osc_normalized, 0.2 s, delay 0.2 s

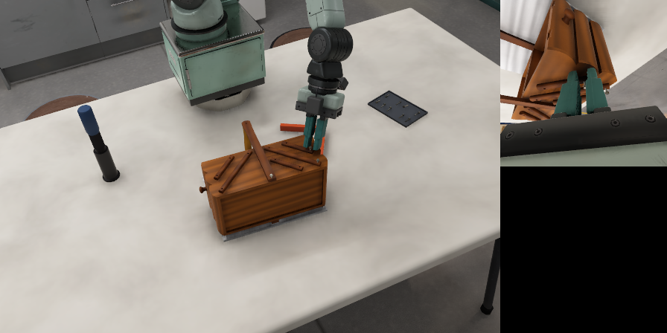R 518 60 172, 28 -32 -91, 77 64 1, 13. Camera 1240 -337 920, -67 22 -70, 39 92 -8

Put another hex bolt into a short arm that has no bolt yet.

[0.000, 0.000, 0.050, 0.000, 0.000, 0.000, 0.72]
